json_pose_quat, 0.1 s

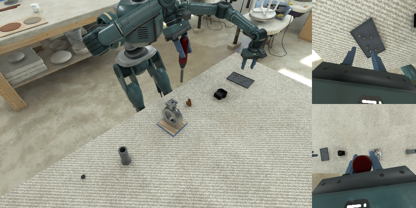R 500 -110 406, 48 8 -87, 16 -99 0, 35. L 541 411 98, -1 0 -100, -60 -80 0, 47. Base. Camera 973 -618 836, -56 40 -73, 63 78 -5
{"right": {"position": [0.500, -0.110, 0.406], "rotation": [0.020, -0.964, -0.080, -0.253], "gripper": 0.035}, "left": {"position": [0.541, 0.411, 0.098], "rotation": [0.001, 0.950, -0.313, -0.002], "gripper": 0.047}, "base": [0.000, 0.000, 0.000]}

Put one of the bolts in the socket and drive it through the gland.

{"right": {"position": [0.500, -0.110, 0.407], "gripper": 0.000}, "left": {"position": [0.542, 0.407, 0.093], "rotation": [-0.002, 0.983, -0.183, 0.001], "gripper": 0.044}}
